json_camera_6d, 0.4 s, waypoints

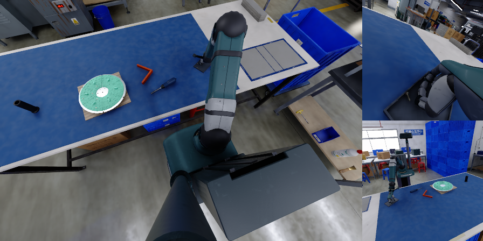R 158 -453 946, -22 18 96, 40 -88 25, 0, tips 18 40 105, 19 54 107, 6 45 63. Base. Camera 716, 0 -36 -93
{"arm": {"position": [0.158, -0.453, 0.946], "rotation": [-0.889, -0.440, -0.123, 0.401, -0.880, 0.255], "gripper": 0.000, "thumb": [0.018, 0.040, 0.105], "index": [0.019, 0.054, 0.107], "middle": [0.006, 0.045, 0.063]}, "base": [0.000, 0.000, 0.000]}

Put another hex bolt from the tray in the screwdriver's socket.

{"arm": {"position": [0.158, -0.456, 0.938], "rotation": [-0.890, -0.439, -0.125, 0.399, -0.881, 0.256], "gripper": 0.000, "thumb": [0.018, 0.043, 0.104], "index": [0.019, 0.051, 0.105], "middle": [0.006, 0.045, 0.063]}, "base": [0.000, 0.000, 0.000]}
